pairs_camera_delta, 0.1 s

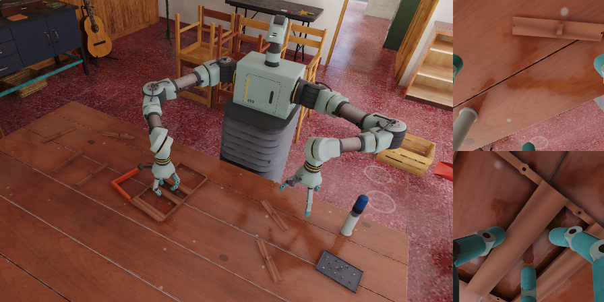R -268 157 1306, -8 77 63, 47 -53 71, 53, tips 0 -36 147, 29 17 147, -29 17 147. L 293 175 1169, -8 77 64, -89 -35 30, 142, tips 0 82 147, 71 -41 147, -71 -41 147. Base. Camera 997, 8 -77 -64

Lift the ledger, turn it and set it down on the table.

R: position x=-1 y=-3 z=-4 rotation rx=+0.7 ry=+0.3 rz=-0.1 grip=+8 thumb thumb_x=+0 thumb_y=-9 thumb_z=+2 index index_x=+1 index_y=+0 index_z=+0 middle middle_x=-1 middle_y=+1 middle_z=+0 | L: position x=-1 y=+1 z=-1 rotation rx=+0.1 ry=+0.0 rz=+0.0 | base forward=+0 left=+0 turn_left=+0.0
